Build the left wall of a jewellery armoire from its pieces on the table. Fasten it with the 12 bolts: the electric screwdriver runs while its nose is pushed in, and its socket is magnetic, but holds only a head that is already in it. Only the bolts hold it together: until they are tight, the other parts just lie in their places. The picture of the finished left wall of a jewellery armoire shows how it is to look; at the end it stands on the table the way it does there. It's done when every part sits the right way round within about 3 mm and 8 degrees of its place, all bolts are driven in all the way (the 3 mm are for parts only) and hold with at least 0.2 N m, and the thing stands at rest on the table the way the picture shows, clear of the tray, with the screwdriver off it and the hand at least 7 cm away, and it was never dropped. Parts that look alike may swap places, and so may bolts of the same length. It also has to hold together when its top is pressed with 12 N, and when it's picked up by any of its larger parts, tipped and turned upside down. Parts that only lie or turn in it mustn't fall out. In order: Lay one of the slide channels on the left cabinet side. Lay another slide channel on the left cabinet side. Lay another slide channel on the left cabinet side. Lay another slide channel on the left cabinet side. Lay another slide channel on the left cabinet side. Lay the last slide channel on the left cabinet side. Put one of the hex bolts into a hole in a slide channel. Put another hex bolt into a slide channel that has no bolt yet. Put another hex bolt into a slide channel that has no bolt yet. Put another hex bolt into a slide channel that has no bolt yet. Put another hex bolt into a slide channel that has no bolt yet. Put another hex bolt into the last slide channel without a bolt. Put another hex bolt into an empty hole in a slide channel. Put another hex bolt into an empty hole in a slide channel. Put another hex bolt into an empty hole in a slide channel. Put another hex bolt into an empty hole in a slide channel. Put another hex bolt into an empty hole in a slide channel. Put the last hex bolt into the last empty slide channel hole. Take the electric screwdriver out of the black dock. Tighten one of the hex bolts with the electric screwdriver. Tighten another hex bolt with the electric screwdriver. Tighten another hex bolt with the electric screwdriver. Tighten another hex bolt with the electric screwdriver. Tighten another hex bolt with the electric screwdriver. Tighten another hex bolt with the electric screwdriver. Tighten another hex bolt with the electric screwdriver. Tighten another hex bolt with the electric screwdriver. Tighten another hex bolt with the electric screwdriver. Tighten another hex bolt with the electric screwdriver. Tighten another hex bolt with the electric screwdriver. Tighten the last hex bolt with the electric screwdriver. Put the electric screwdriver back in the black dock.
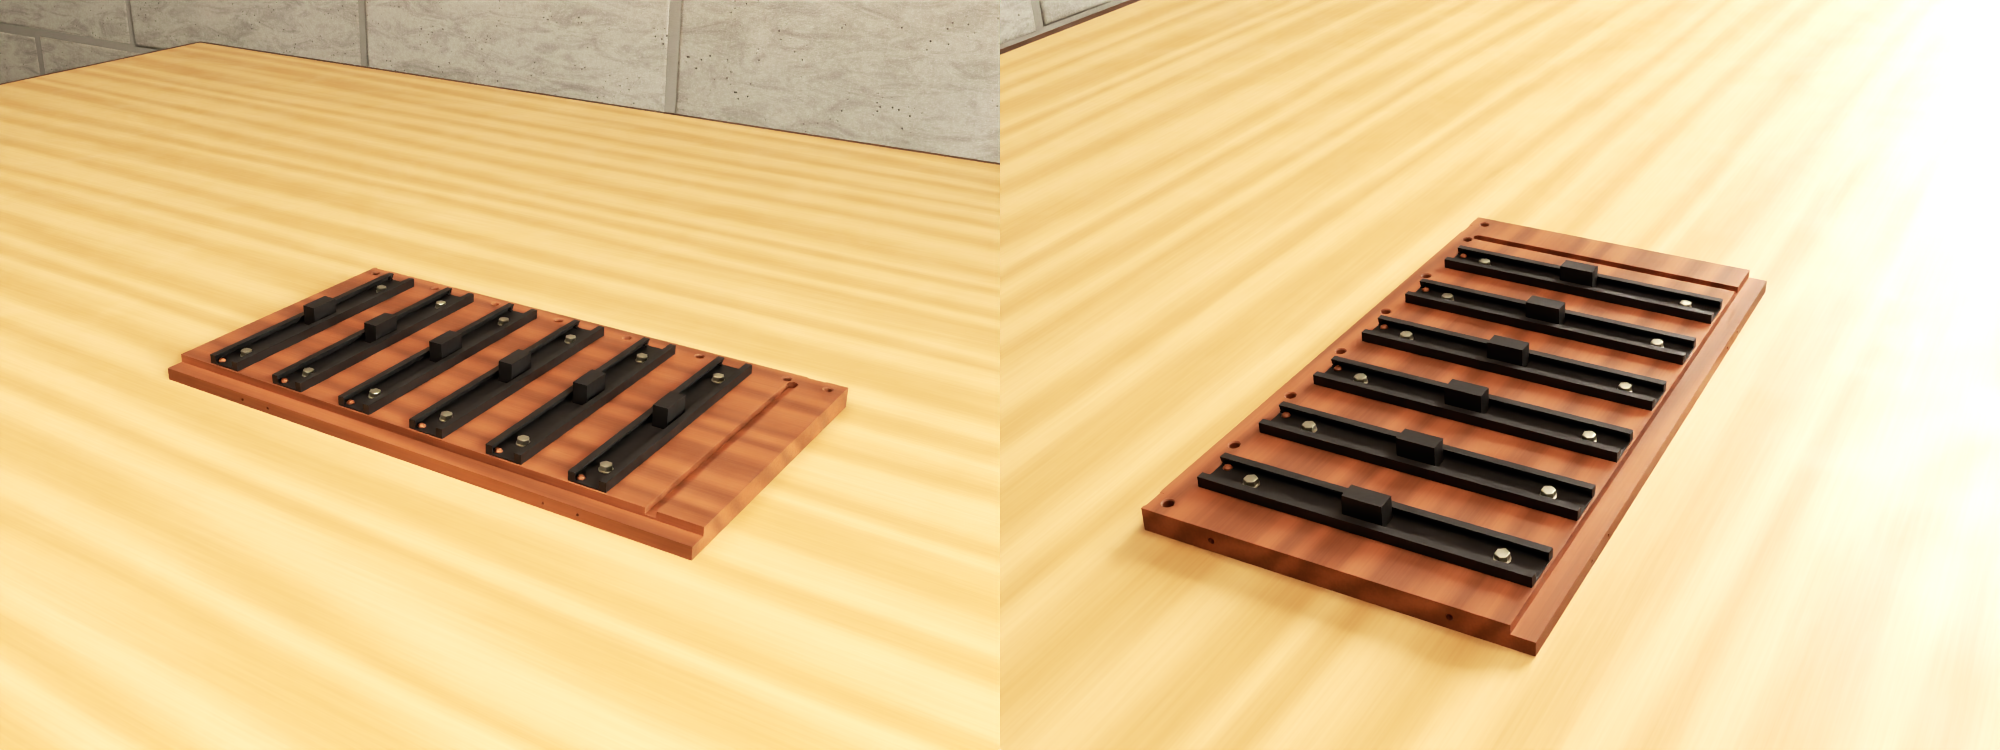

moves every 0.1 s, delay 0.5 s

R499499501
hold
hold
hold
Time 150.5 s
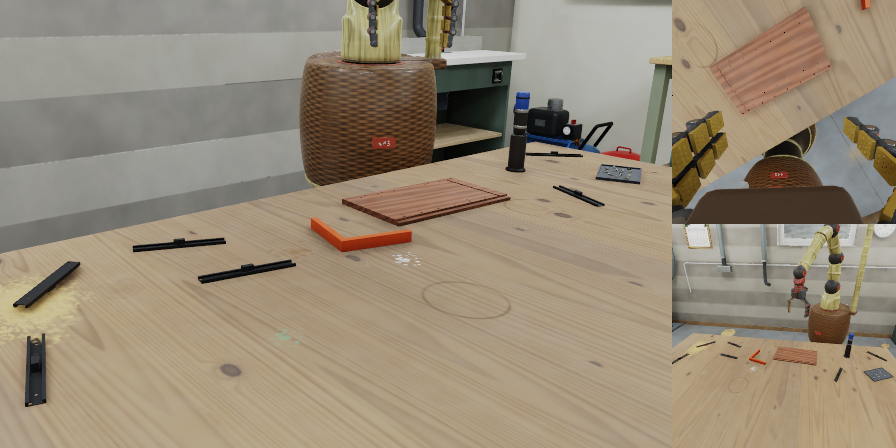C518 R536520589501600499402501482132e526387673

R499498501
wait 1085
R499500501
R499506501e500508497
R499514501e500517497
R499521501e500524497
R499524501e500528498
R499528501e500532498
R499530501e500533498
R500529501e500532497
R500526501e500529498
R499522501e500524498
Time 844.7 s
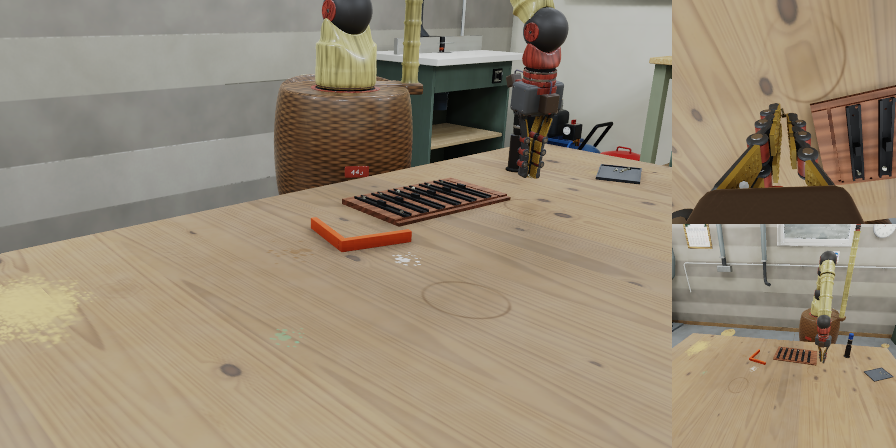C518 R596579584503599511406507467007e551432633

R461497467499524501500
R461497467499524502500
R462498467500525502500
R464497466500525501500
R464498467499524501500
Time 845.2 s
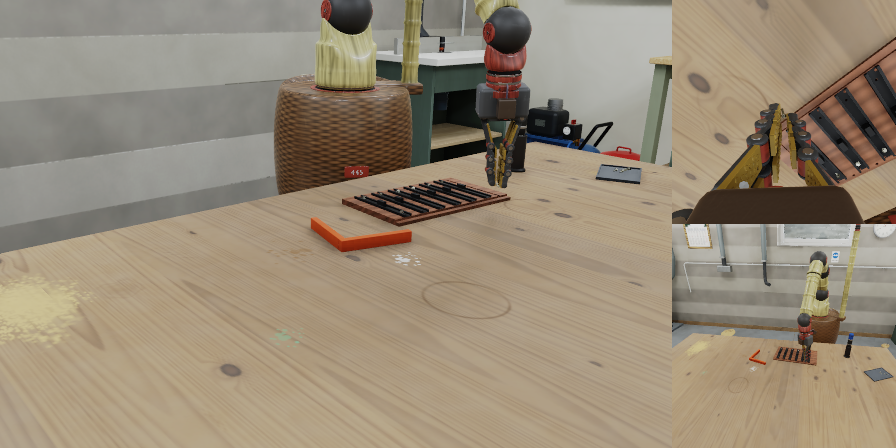C518 R576579566506599509401505512007e540433624

R464498467499524501500
R463497467500524501500
R462496467500524501500
R462498466500524501500
R462499466500524501500
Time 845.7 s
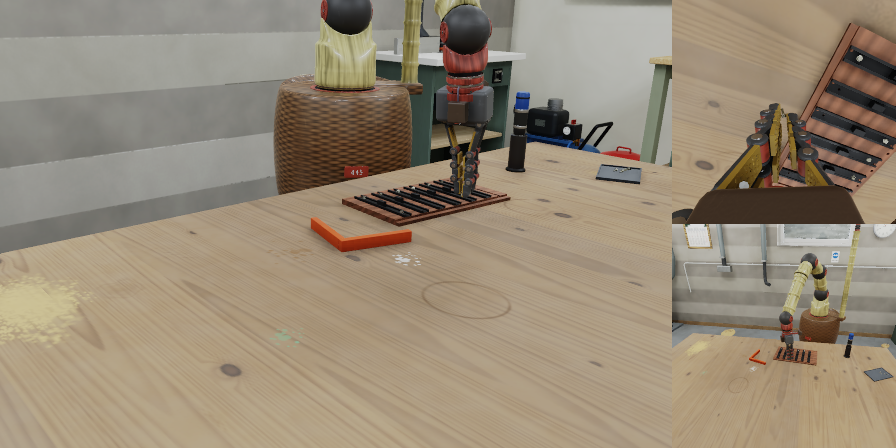C518 R556579547508600506416503554007e529437616

R463499467500524502500
R465500469499523502500
R471503474499520501500
R478506480499515500500
R486508488500509500500
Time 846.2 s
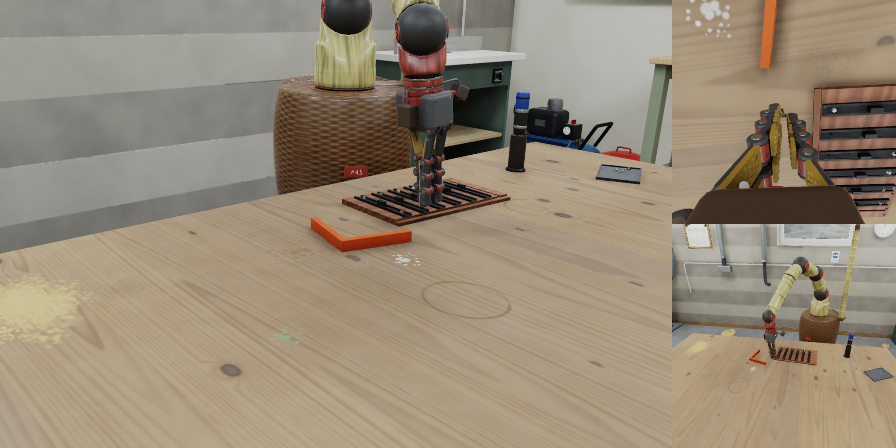C518 R537578529509600504448501586007e518443607

R493508494500505501500
R497506499
R499503501499500500500
hold
R500499501499500500500
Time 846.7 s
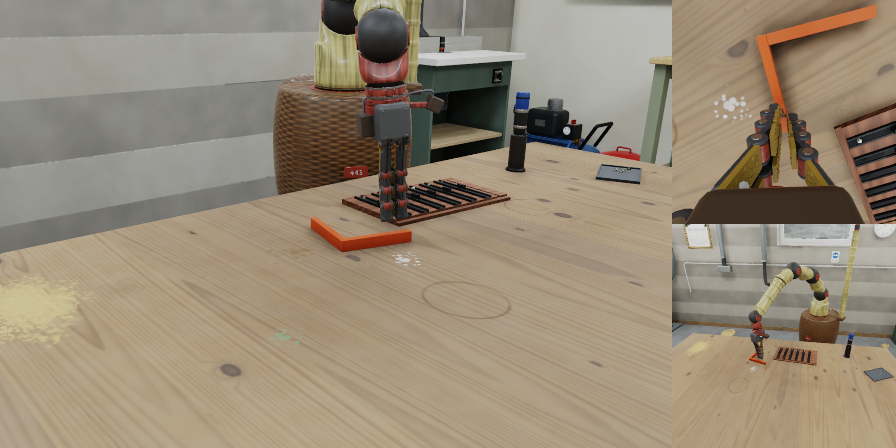C518 R523581516509600502478500598007e511451600

hold
hold
hold
hold
hold
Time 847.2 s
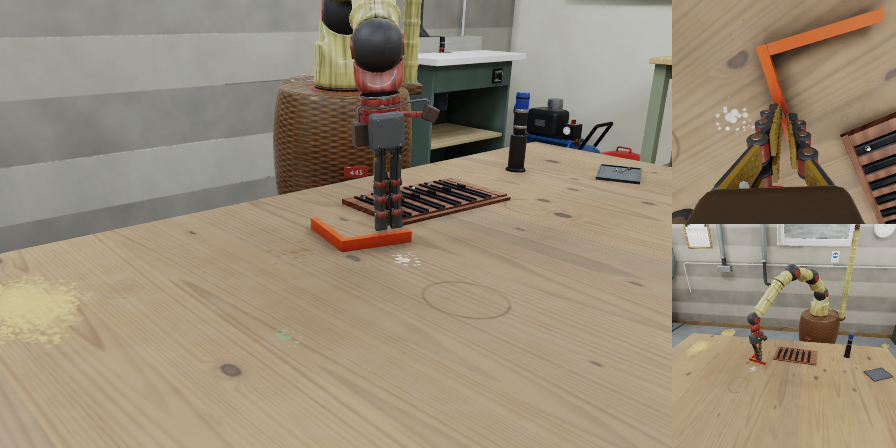C518 R522584516508600501480501598007e511453600

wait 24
R500500502500499500500
R500501502500498500500
R500503501
R500503501500499500500
R500503501500499500500
R500501501
hold
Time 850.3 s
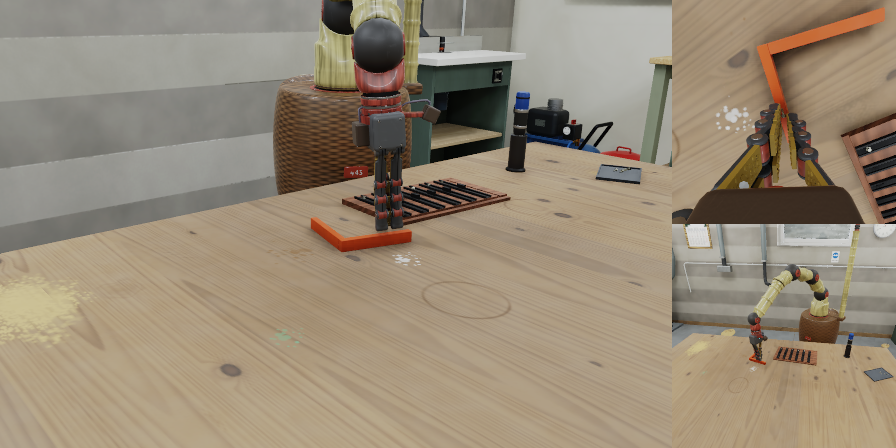C518 R522584516508600501478501598007e511453600

R500500502
hold
hold
hold
hold
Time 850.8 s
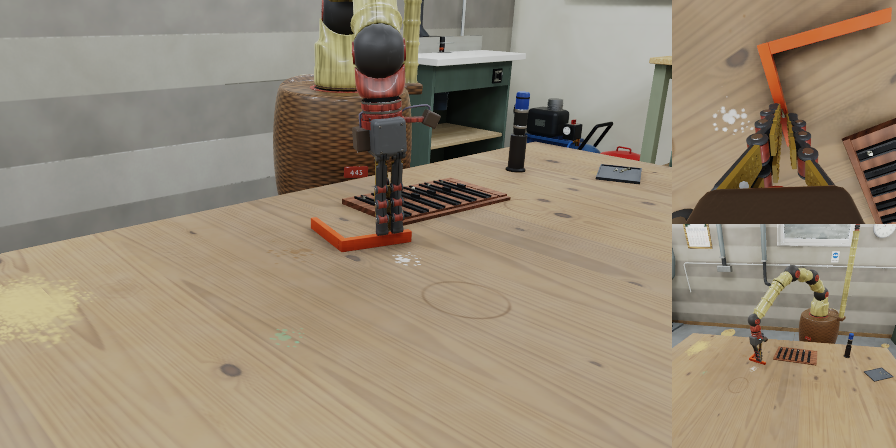C518 R523586516508600501477501597007e511454599

hold
R499500501500500500508
hold
hold
hold
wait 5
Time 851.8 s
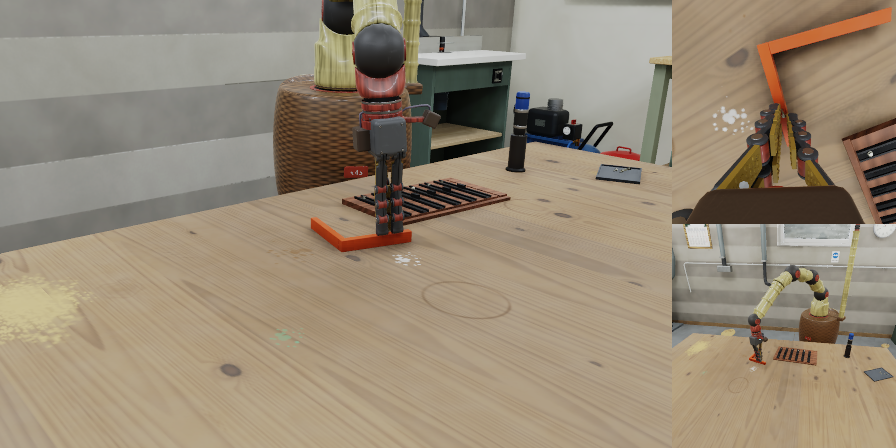C518 R523586516508600501477501597007e511454599

hold
hold
hold
hold
R499498502
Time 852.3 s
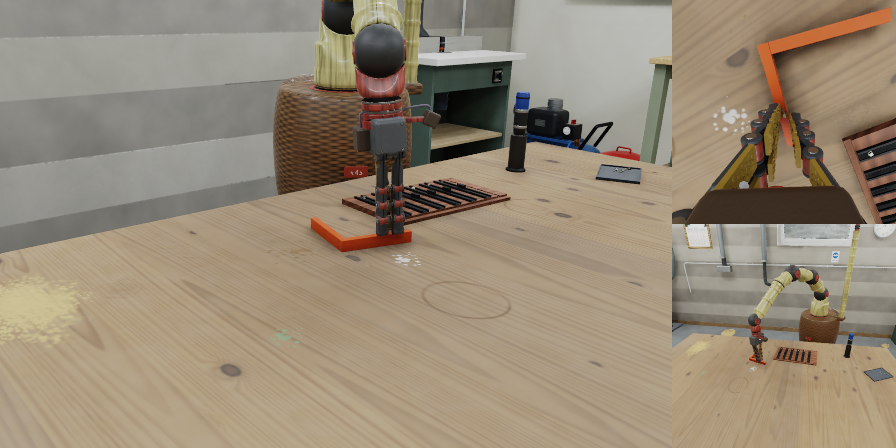C518 R523586516508600501477501597014e511454599

R499496502500498499500
R499492501500496499500
R500490501500489500500
R500491501500479501500
R500494501500470501500
R499497500499464501500
R499498501499461501500
R499498502499460501500
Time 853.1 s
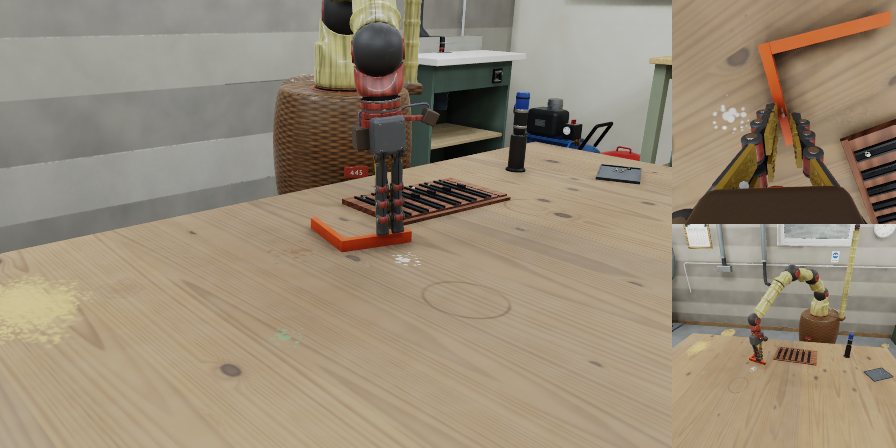C518 R522584516508600501473501596015e511453600

R499497501499460500500
R500498500499460500500
R499498500499460501500
R499498500499460501500
R499497500499460500500
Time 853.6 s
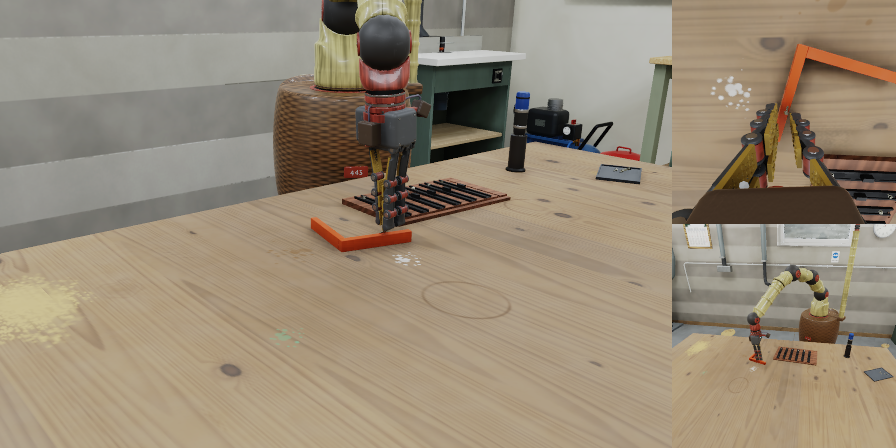C518 R522583515505600504422501563015e513454599

R499497500499460500500
R499497500499460500500
R499498501499460499500
R499498501499460499500
R499498501499460499500
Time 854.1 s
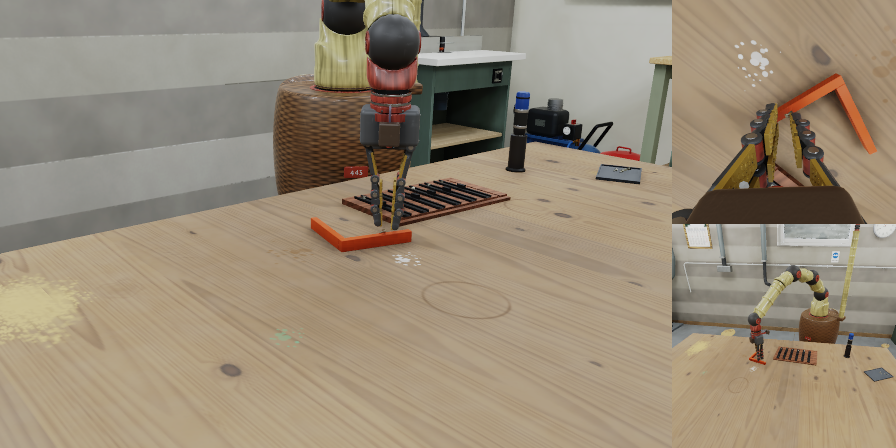C518 R522582514501600504400501493015e514454599

R500498500499460499500
R499498500499460499500
R499497500499460499500
R499497501500460499500
R499498501500460499500
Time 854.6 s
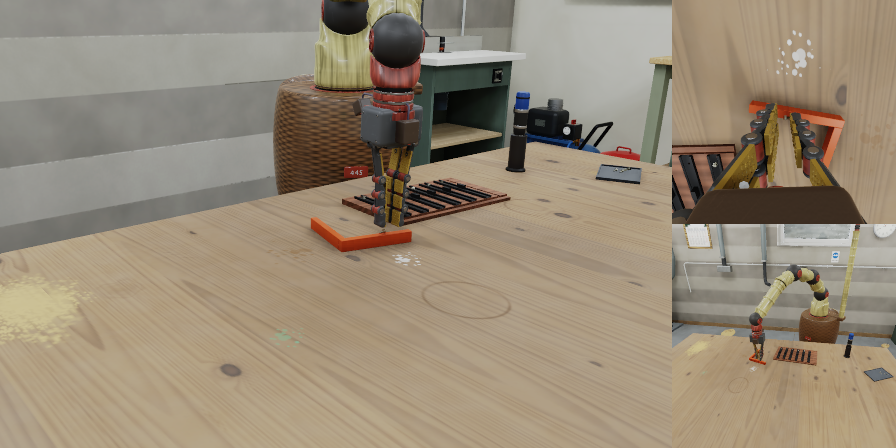C518 R522582514499600501431501428015e515452600

R499498500500461500500
R500498500499467502500
R502497501497477506500
R502498503496487511500
R502498503494495514500
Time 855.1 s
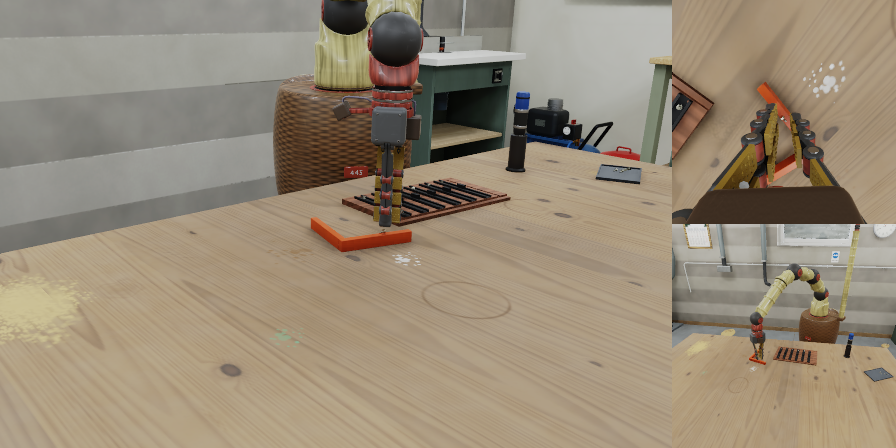C518 R523582514500600500498500400015e514451601

R503498502493499516500
R503498502493500516500
R503498503493500517500
R502498502492501517500e524508499
R503499502492501516500
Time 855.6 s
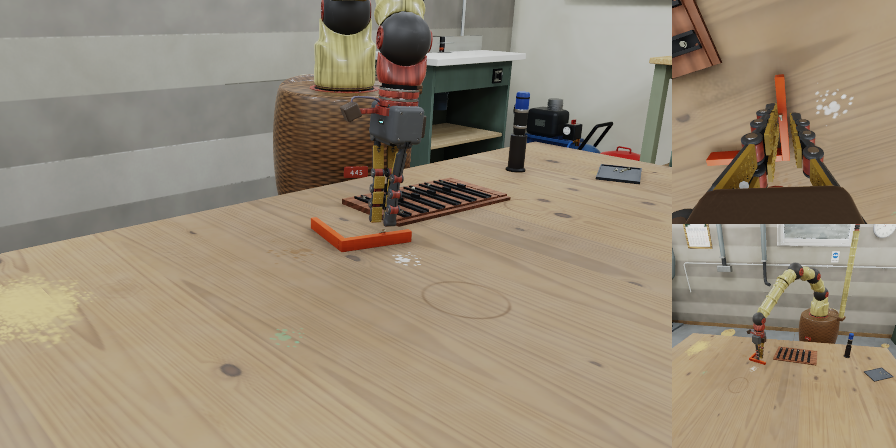C518 R524582514490599495542500409015e519449603

R503499501492500516500
R502501502492500517500
R502500502492501517500
R502500502492501516500
R502501503492500516500
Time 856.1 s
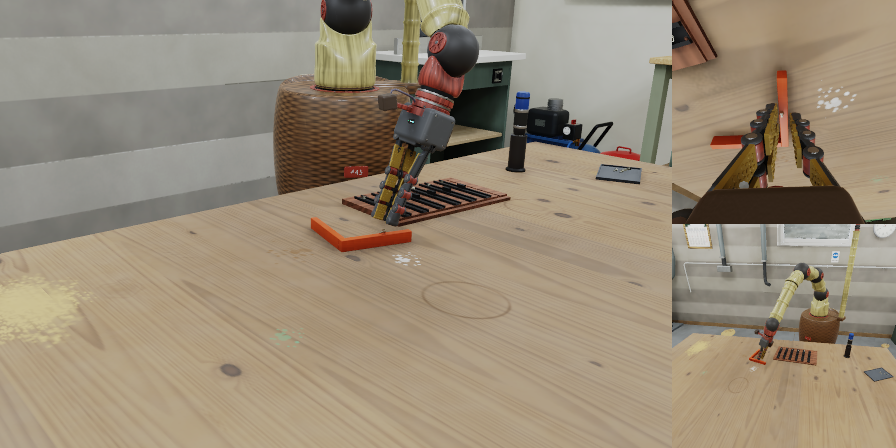C518 R525582515462591483543501410015e531450606

R502501502491500517500
R501503503491500517500
R501503502492500516500
R501503502492501516500
R501503502492501516496
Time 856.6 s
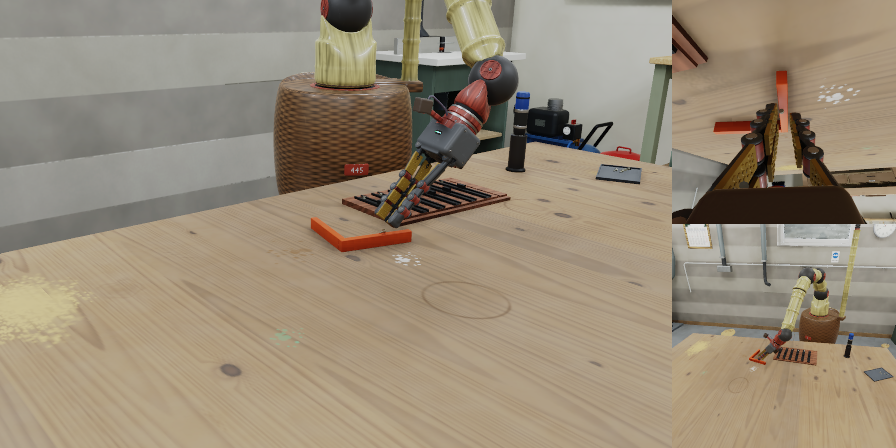C518 R527583516438573472543501410015e542459606

R501503503492500516500
R501501502493500513500
R500501502495500510506
R500500502497500506500
hold
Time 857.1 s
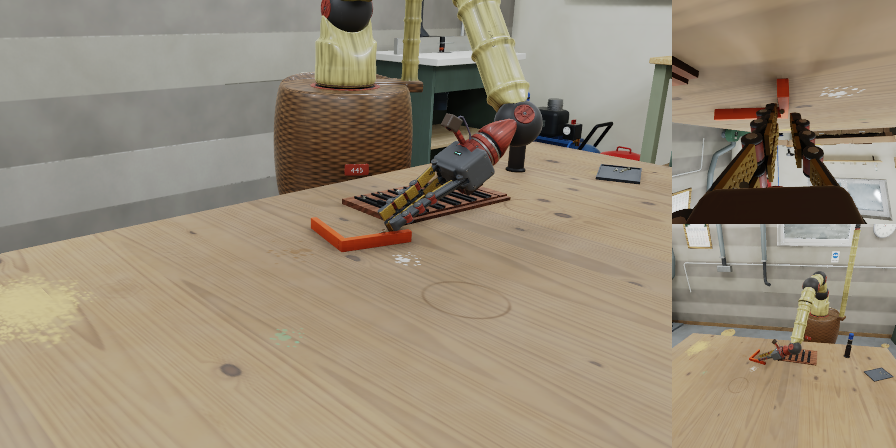C518 R527585516420548464542501409015e552475605

hold
hold
hold
hold
hold
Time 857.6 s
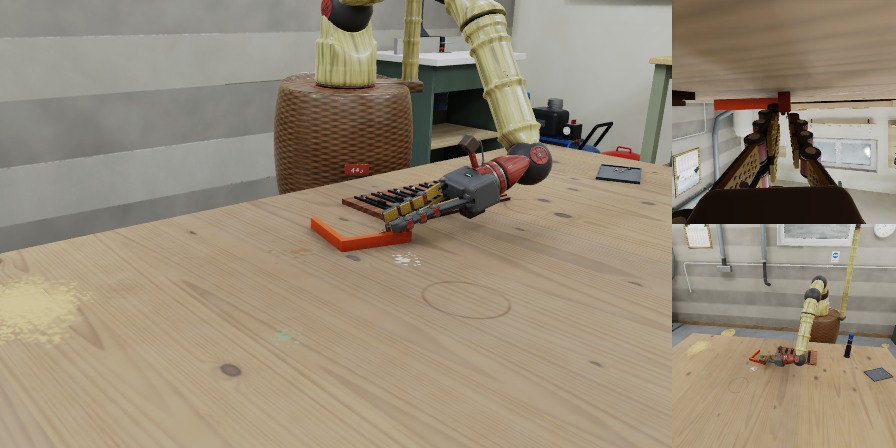C518 R528587517413529460542501409011e555486604

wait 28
R497498500500499500500
R496499500500498500500
R494499500500497500500
R493499500500497500500
R493499501500497499500
R495499500
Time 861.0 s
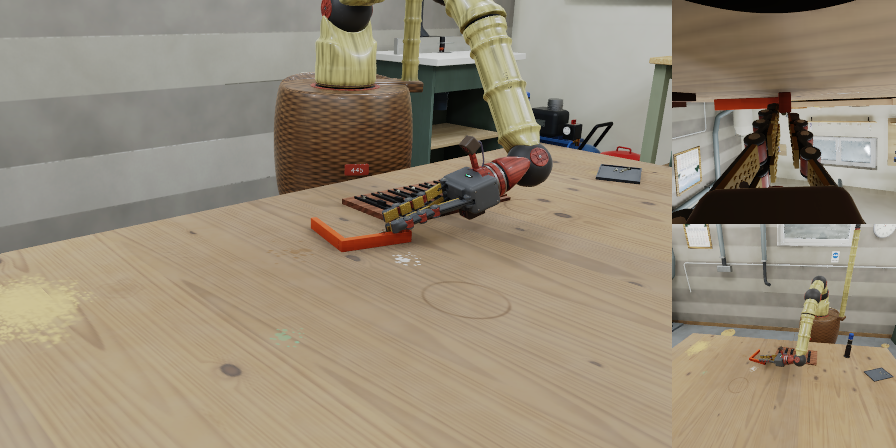C518 R528587517413529460542501409011e555485604

R496498500499499500500
hold
R498499501
R499499501
hold
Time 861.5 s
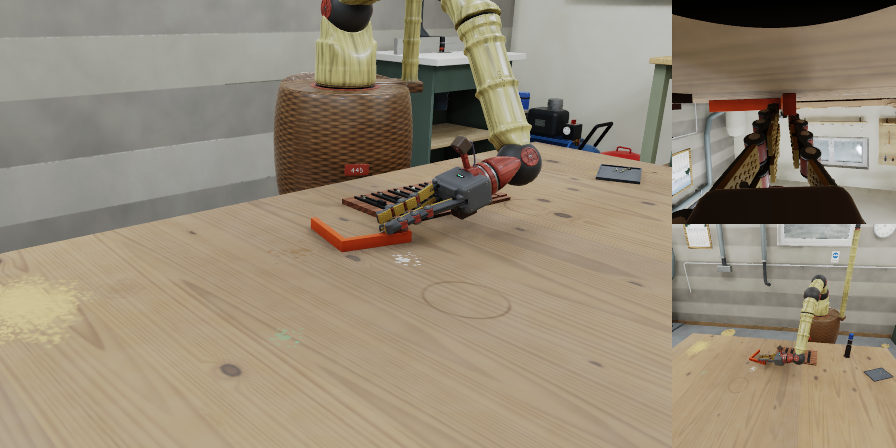C518 R525587516415529456547501412011e553483604

hold
hold
hold
hold
hold
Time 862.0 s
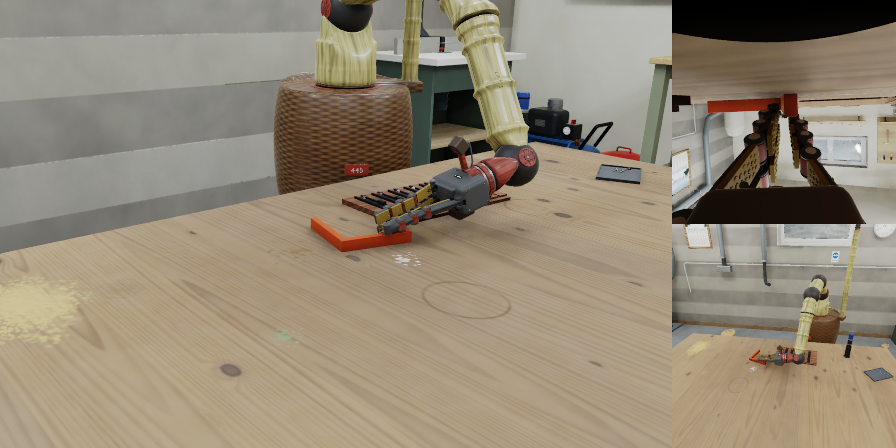C518 R525587516415529455547500412011e553484604

hold
hold
hold
hold
hold
hold
hold
hold
hold
hold
hold
R499498501500500500496
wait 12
R499496501
R498493501
R498489501
R498484502500500499500
R499480504501500498500
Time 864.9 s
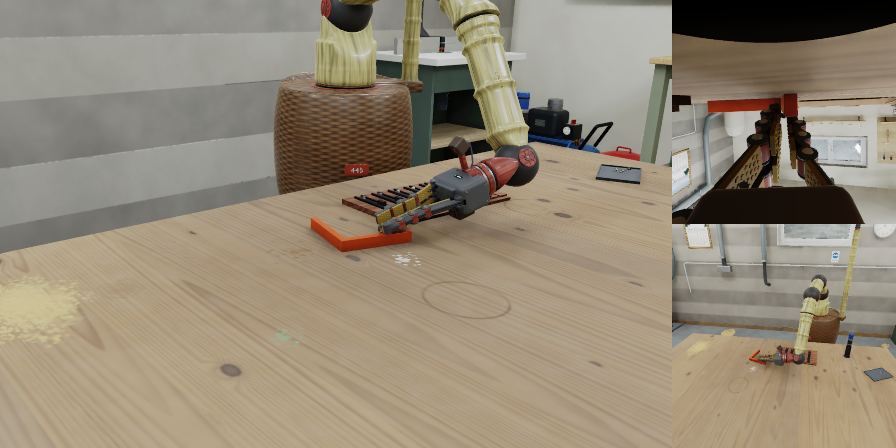C518 R525587516415529455547500412006e553484604

R500481508502500496500
R502486512504500492500
R504491516507500487500
R507494520509500482500
R508497523511501480500
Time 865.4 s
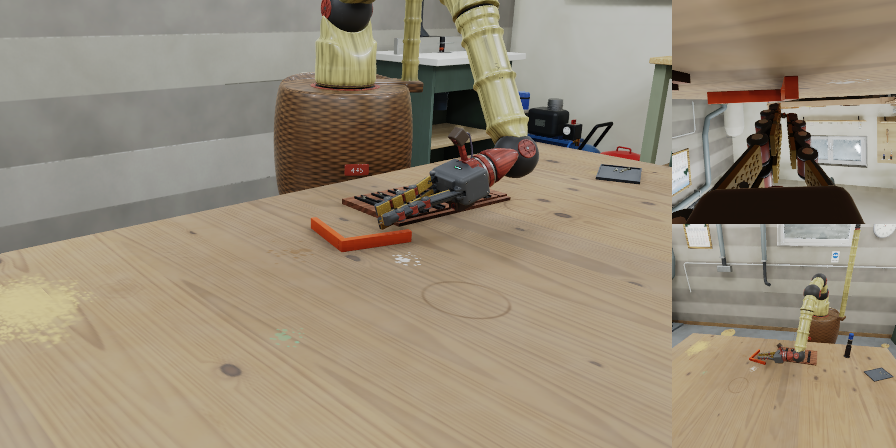C518 R524582517416530455547500412006e552477606

R509500524512501479500
R509502524512501478500
R509501524512501477500
R510500524512500477500
R510500524512500477500
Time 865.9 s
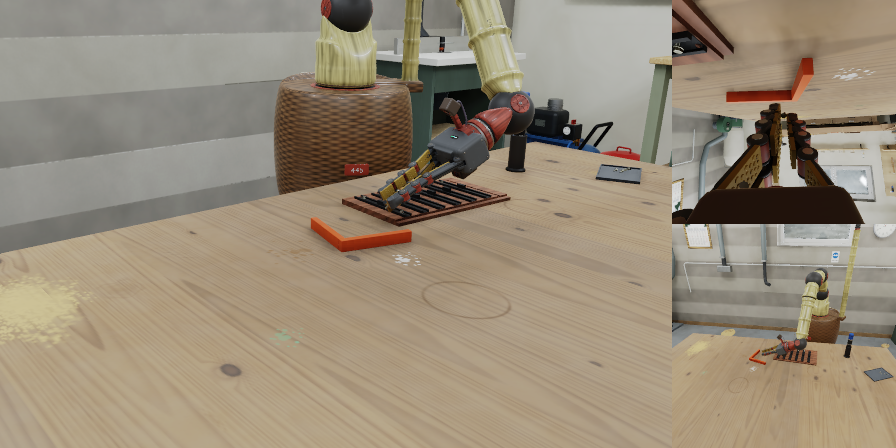C518 R528578526427555460548500412006e548457613

R510500524512501478500
R509501524512501478500
R509501524512500478500
R509500524512500478500
R508501521511500480500
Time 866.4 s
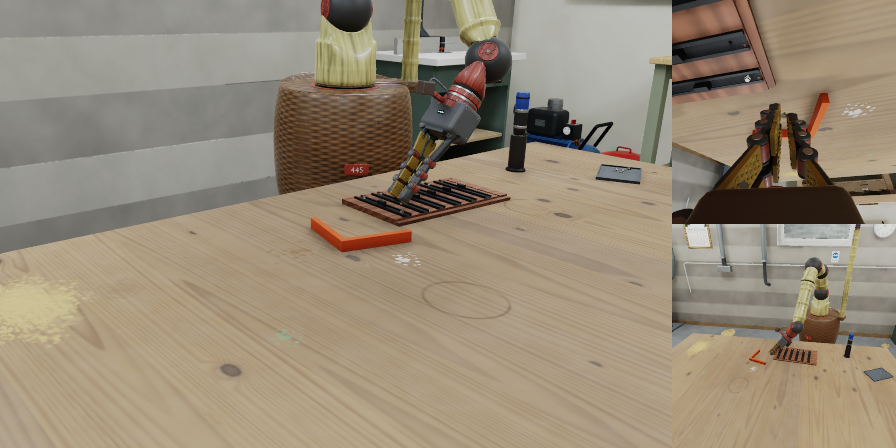C518 R534579539455586475548500412006e538439619

R506505518509500483500
R504510513507500488500
R502511507504500493500
R501509503502500496500
R500505501
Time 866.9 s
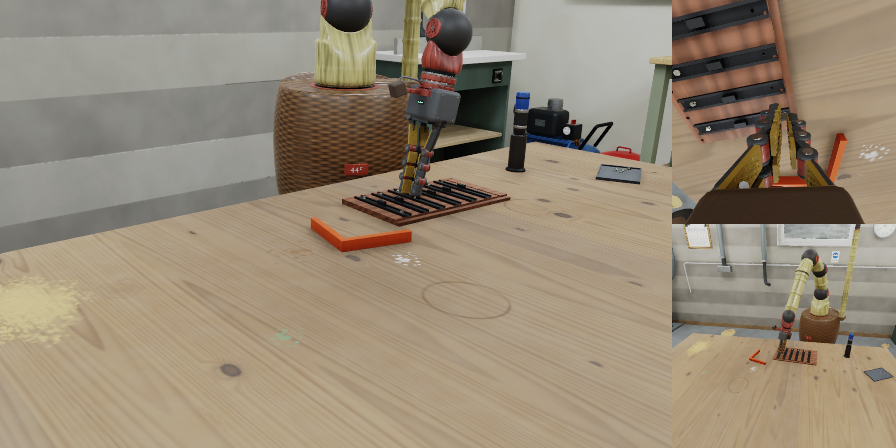C518 R539579551489599494547500412006e527430621

R499501501
hold
R499499501
hold
hold
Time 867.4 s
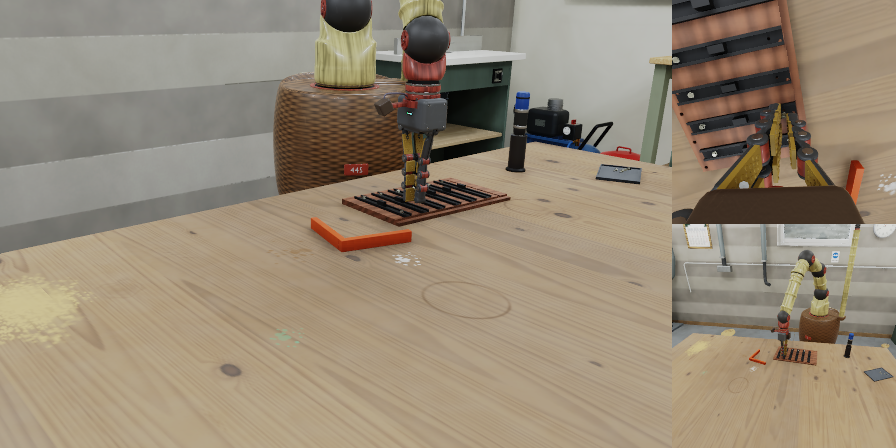C518 R540584554501600501547500412006e524432618

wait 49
R499500501
R499502501
R499503501
R499502501
R499501501
R499500501
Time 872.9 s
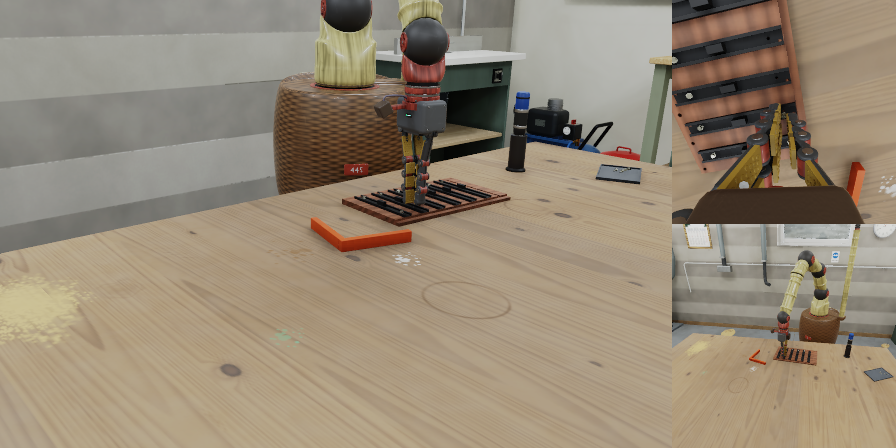C518 R540585554501600501547500412006e524433618

hold
R498499501
hold
R499499502
R500499501
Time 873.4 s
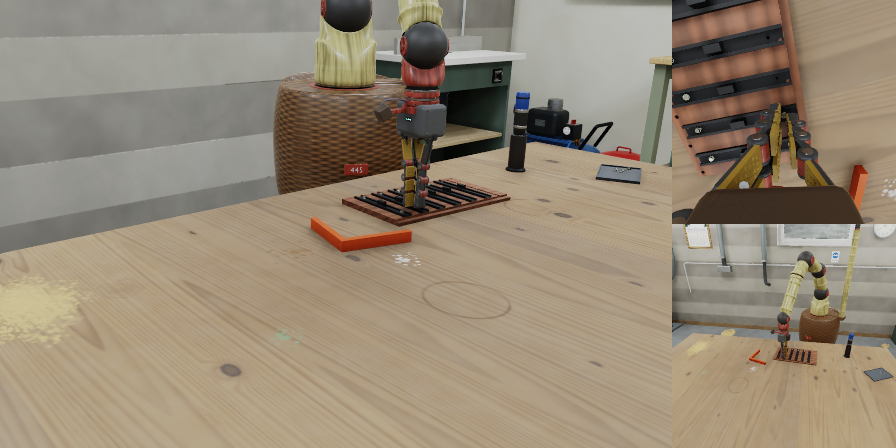C518 R540587554501600501547500412006e524434617

hold
R500499500
R499499499
R499498500
hold
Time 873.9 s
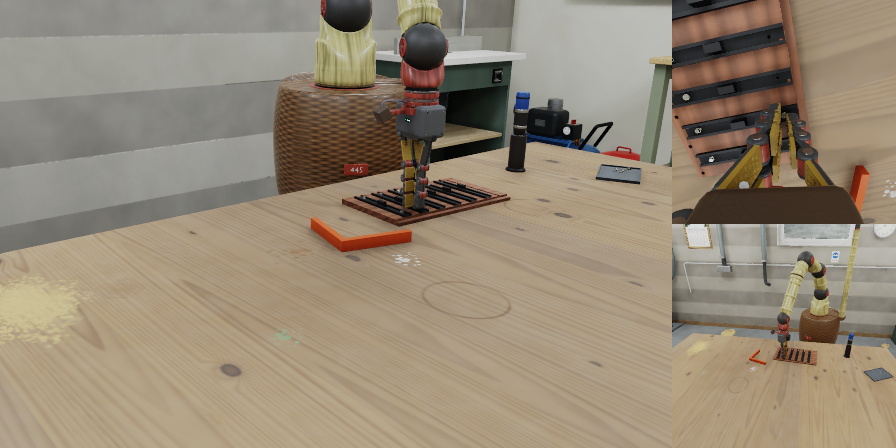C518 R540587554501600501547500412006e524434617

R499499501
hold
hold
R499500502
hold
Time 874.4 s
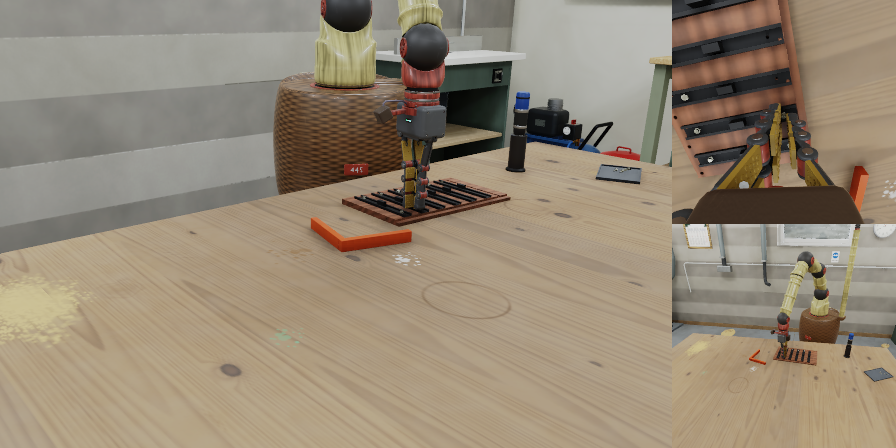C518 R540587554501600501547500412006e524434617

R499501501
hold
hold
hold
hold
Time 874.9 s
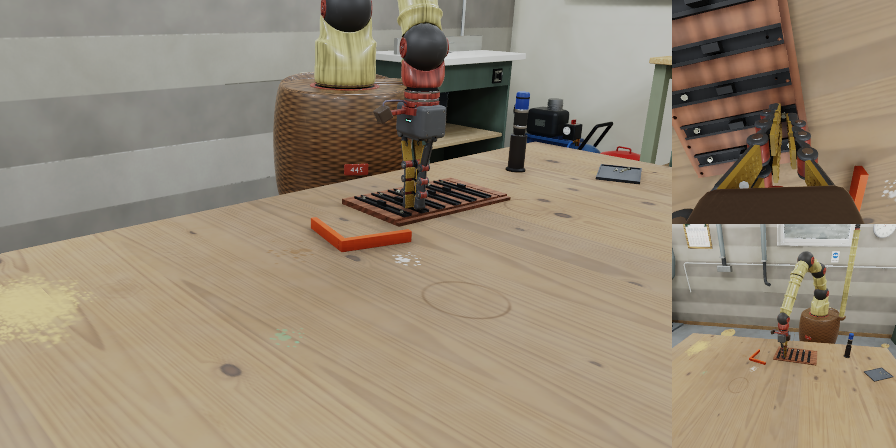C518 R540587554502600501547500412006e524434617

hold
hold
hold
hold
hold
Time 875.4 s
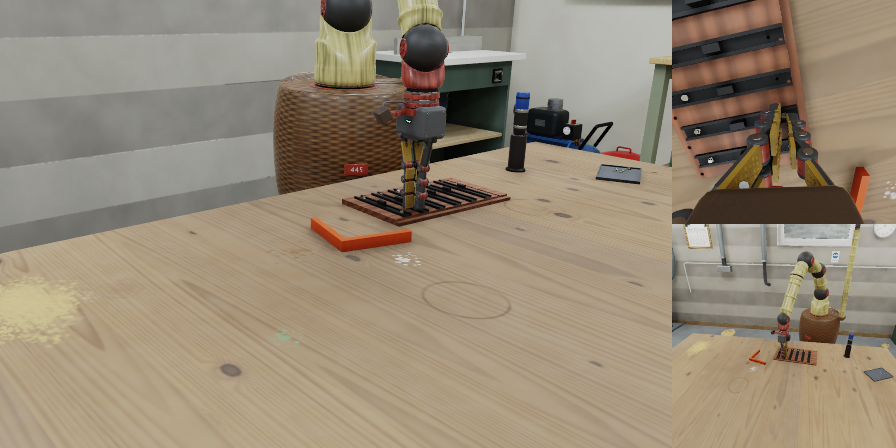C518 R540587554501600501547500412006e524434616

hold
hold
hold
hold
hold
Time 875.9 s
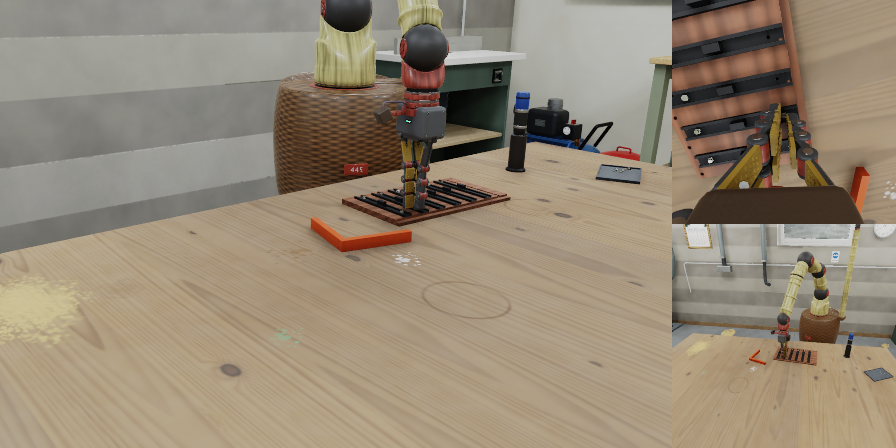C518 R540587554501600501547500412006e524434616

hold
hold
hold
hold
hold
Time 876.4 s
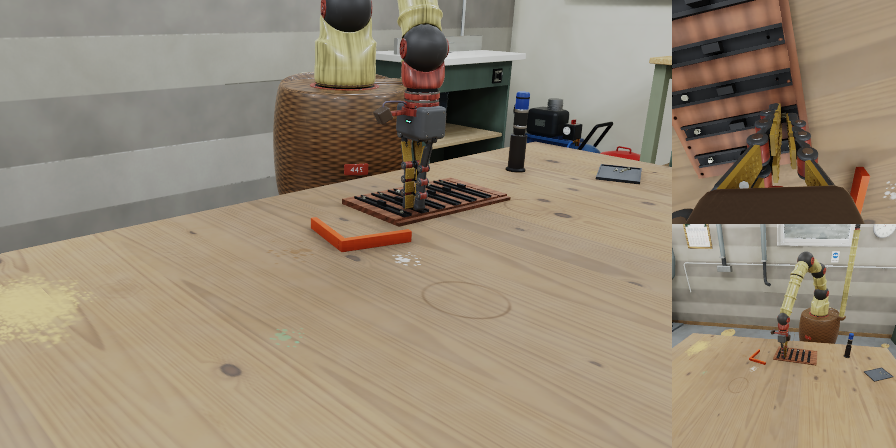C518 R540587554501600501547500412006e524434616

hold
hold
hold
hold
hold
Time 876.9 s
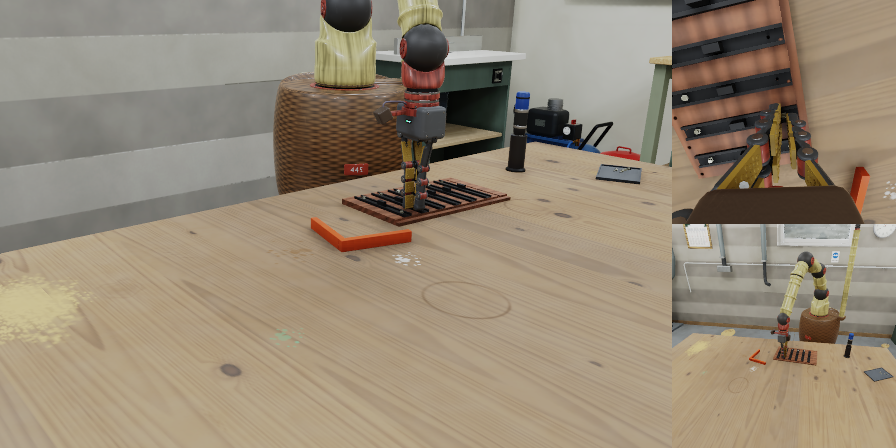C518 R540587554501600501547500412006e524434616

hold
hold
hold
hold
hold
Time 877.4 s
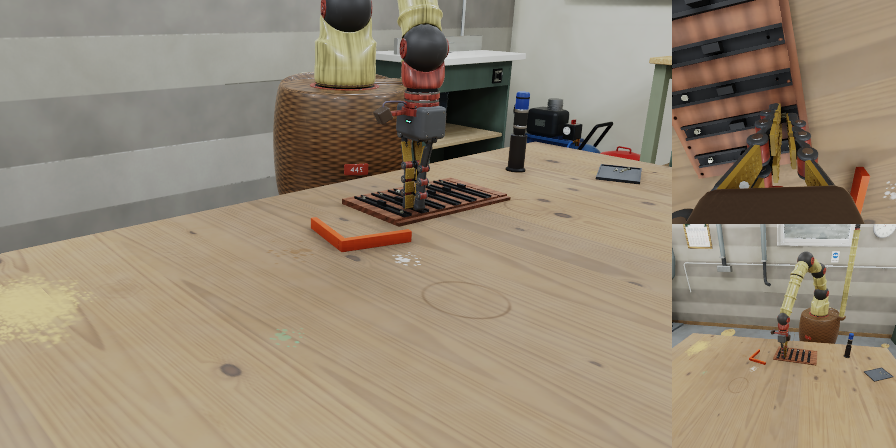C518 R540587554501600501547500412006e524434616

hold
hold
hold
hold
hold
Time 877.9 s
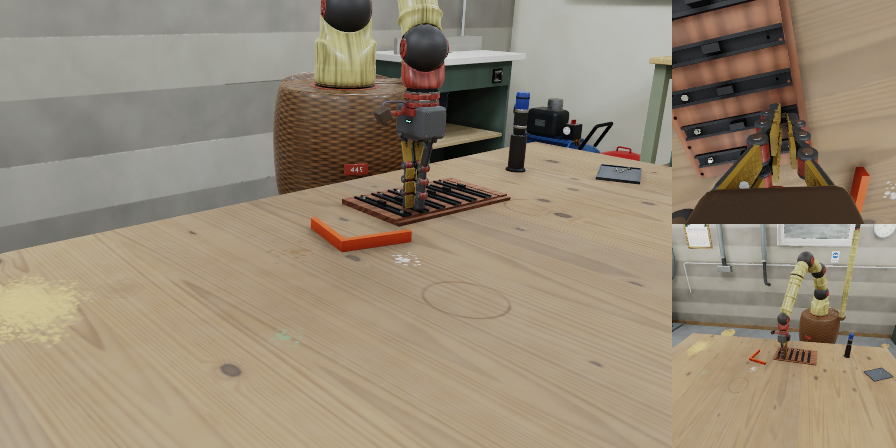C518 R540587554501600501547500412006e524434616

hold
hold
hold
hold
hold
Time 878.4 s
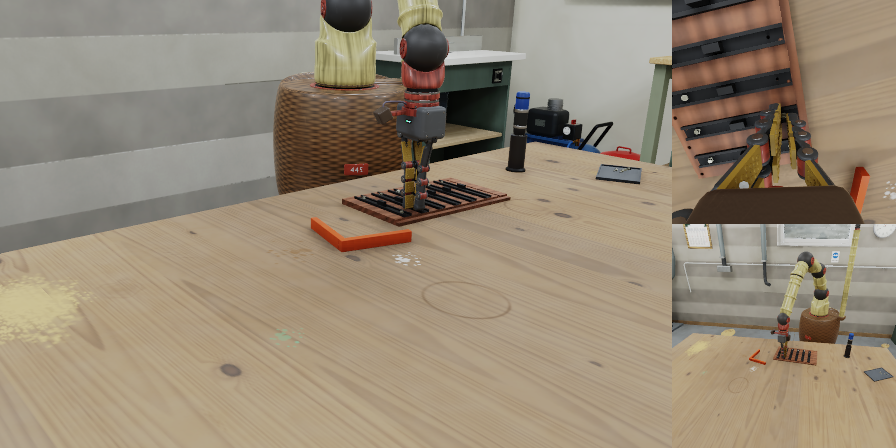C518 R540587554501600501547500412006e524434616

hold
hold
hold
hold
hold
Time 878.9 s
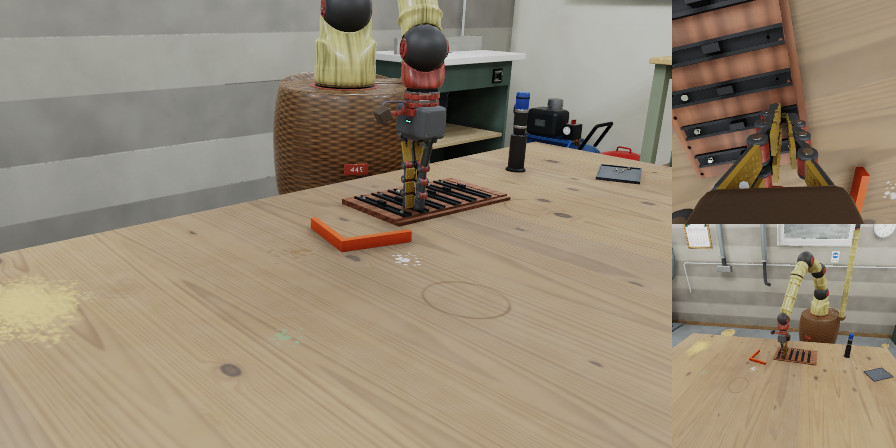C518 R540587554501600501547500412006e524434616

hold
hold
hold
hold
hold
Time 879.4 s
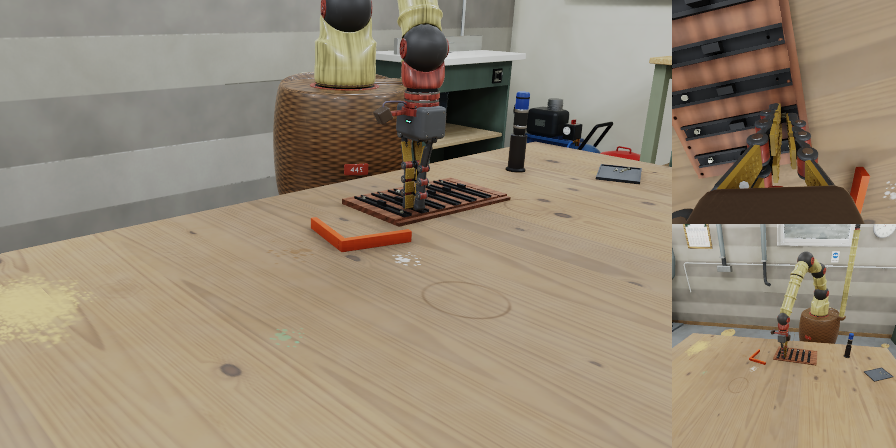C518 R540587554501600501547500412006e524434616

hold
hold
hold
hold
hold
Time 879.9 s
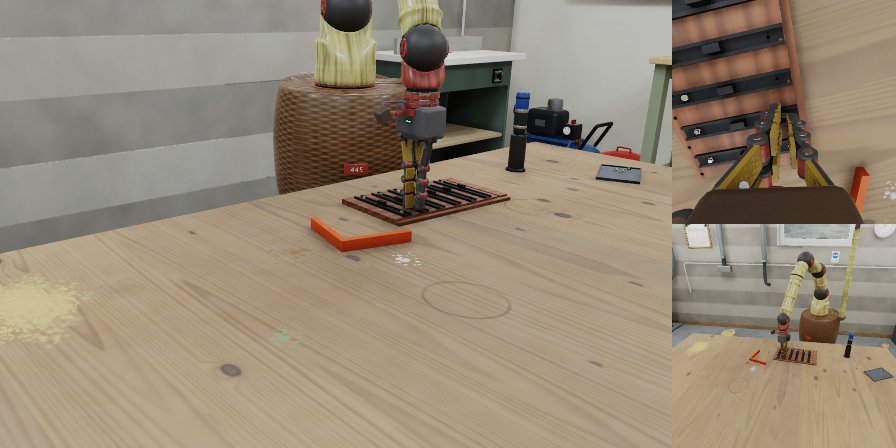C518 R540587554501600501547500412006e524434616

hold
hold
hold
hold
hold
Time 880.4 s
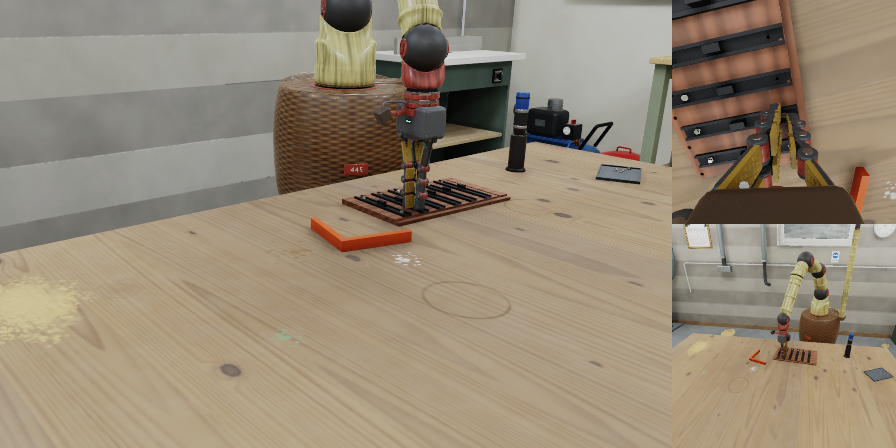C518 R540587554501600501547500412006e524434616

hold
hold
hold
hold
hold
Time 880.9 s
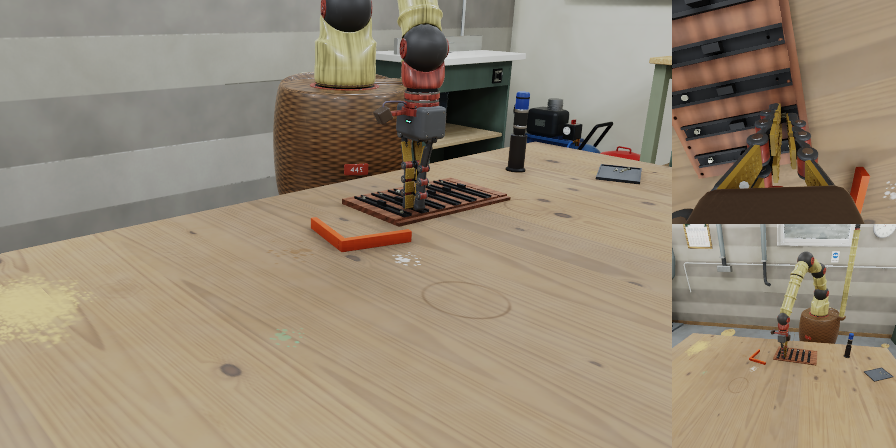C518 R540587554501600501547500412006e524434616

hold
hold
hold
hold
hold
hold
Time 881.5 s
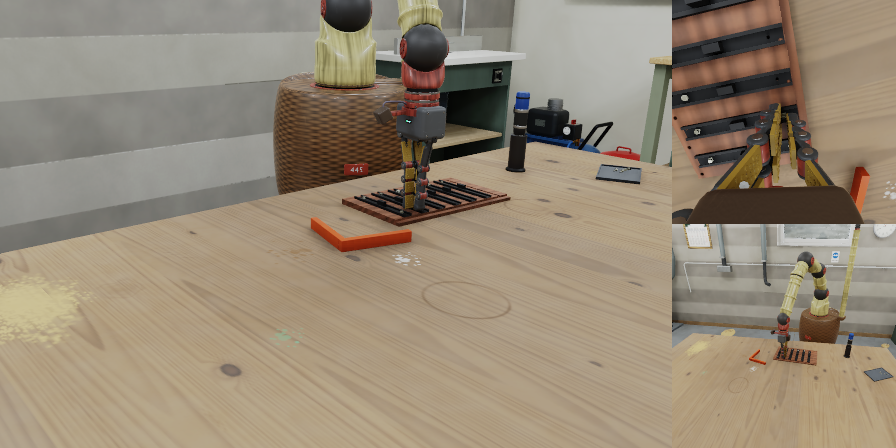C518 R540587554501600501547500412006e524434616

hold
hold
hold
hold
hold
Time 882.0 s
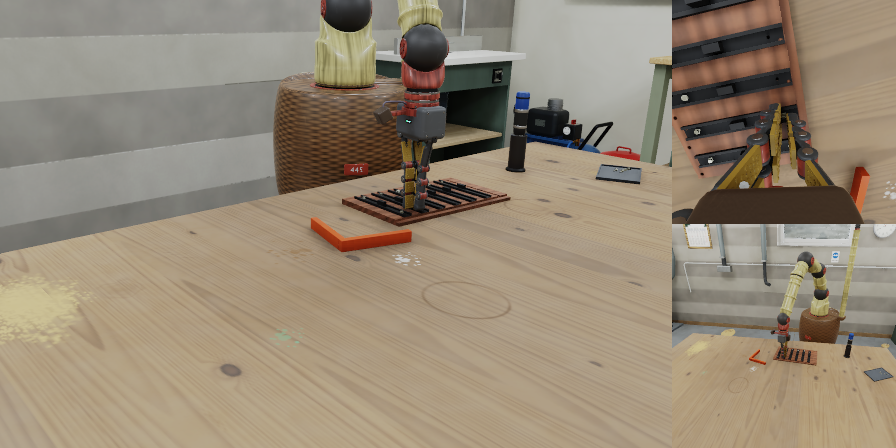C518 R540587554501600501547500412006e524434616

hold
hold
hold
hold
hold
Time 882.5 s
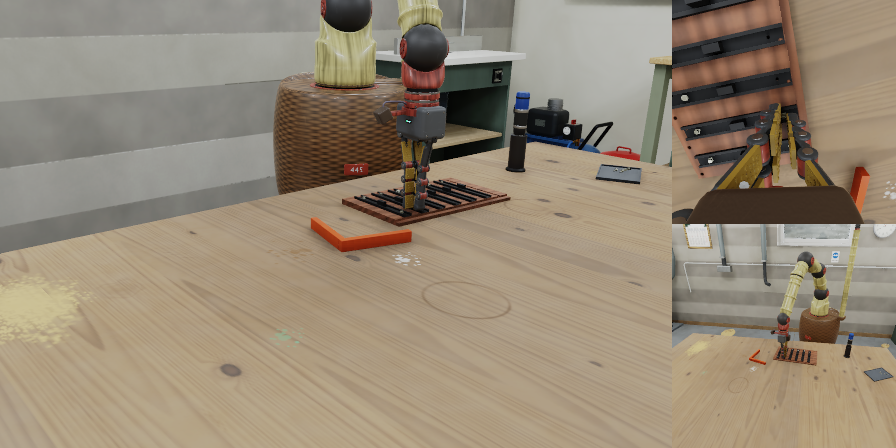C518 R540587554501600501547500412006e524434616

hold
hold
hold
hold
hold
